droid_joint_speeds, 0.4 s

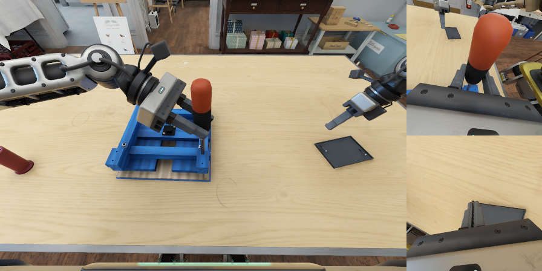R joints 40 60 -28 76 -96 97 -21, 453 -413 73, 1 34 -94, 44 -85 -31, 2. L joints 81 49 -86 117 -49 45 -57, 336 -3 205, -23 -85 -48, -97 26 1, 36. Torso joints 347. Base. Head 0 52. Camera 115 0 453, 62 0 -79, 0 -100 0

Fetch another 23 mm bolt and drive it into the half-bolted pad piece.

[-0.02, -0.29, 0.14, 0.01, 0.48, -0.05, -0.47, 1.00, 0.00, 0.01, 0.00, 0.01, 0.00, 0.00, 0.00, 0.76, 0.000, 0.000, 0.000, 0.000, 0.00, 0.00]
